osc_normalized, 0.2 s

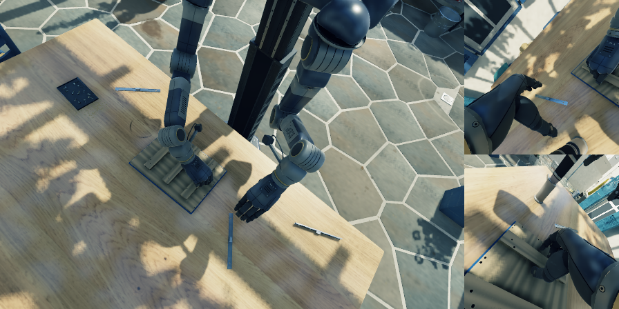R 406 115 24, 4 4 -100, -9 99 4, 27, tips 16 17 125, 15 75 125, 6 43 72, -10 40 64, -21 39 58. L 399 310 193, 0 0 -100, -99 17 0, 96, tips 15 12 123, 21 -101 126, 4 -106 125, -12 -107 122, -28 -104 102. Base. Camera 661 291 907, -42 -15 -89, -63 76 17

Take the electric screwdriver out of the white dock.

[0.001, -0.001, 0.006, 0.000, 0.000, 0.000, 0.46, 0.000, 0.000, 0.000, 0.000, 0.000, 0.000, 0.000, 0.000, 0.000, 0.000, 0.001, 0.006, 0.000, 0.000, 0.000, 0.000, 0.000, 0.000, 0.000, 0.000, 0.000, -1.00, 0.000, 0.000, 0.000, 0.000, 0.000, 0.000, 0.000, 0.000, 0.000, 0.000, 0.000, 0.000, 0.000, 0.000, 0.000, 0.000, 0.000, 0.000]
